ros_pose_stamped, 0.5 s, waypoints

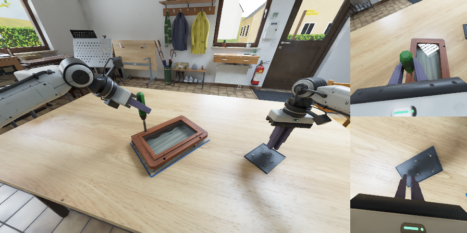R 538 -419 40, 0 0 -100, 11 99 0, 13. L 622 129 175, 54 -45 -71, -64 -77 0, 30. Base. Camera 159 0 439, 84 0 -55, 0 -100 0
right_pose: {position: {x: 0.5378, y: -0.4193, z: 0.0398}, orientation: {x: -0.056, y: -0.998, z: -0.001, w: 0.001}}
right_gripper: {position: 0.0133}
left_pose: {position: {x: 0.6215, y: 0.1287, z: 0.1747}, orientation: {x: 0.869, y: -0.315, z: 0.358, w: 0.130}}
left_gripper: {position: 0.0296}
base: {forward: 0.0000, left: 0.0000, turn_left: 0.000}

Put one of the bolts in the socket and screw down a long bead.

right_pose: {position: {x: 0.5376, y: -0.4194, z: 0.0400}, orientation: {x: -0.056, y: -0.998, z: -0.001, w: 0.001}}
left_pose: {position: {x: 0.6208, y: 0.1287, z: 0.1693}, orientation: {x: 0.869, y: -0.315, z: 0.359, w: 0.129}}
left_gripper: {position: 0.0001}
